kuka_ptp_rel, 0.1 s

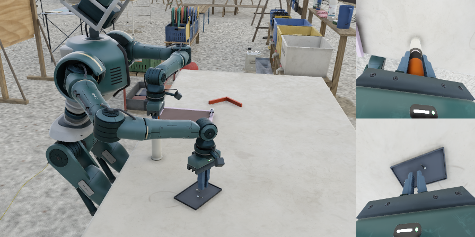R joints 74 54 -85 82 -98 81 -113, 512 -344 41, 0 0 -100, -63 -78 0, 9. L joints 91 -8 -92 96 -89 88 104, 303 -129 135, 0 0 -100, 1 -100 0, 30. Torso joints 335. Base. Camera 586 -1358 738, -14 90 -41, 99 16 1

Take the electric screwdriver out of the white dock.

R: PTP_REL {A1 -0.35, A2 0.27, A3 -0.08, A4 0.31, A5 -0.12, A6 -0.38, A7 0.07}
R: GRIP(9.6)
L: PTP_REL {A1 0.62, A2 -0.03, A3 0.73, A4 -0.10, A5 0.70, A6 0.60, A7 -0.06}
L: GRIP(0.0)
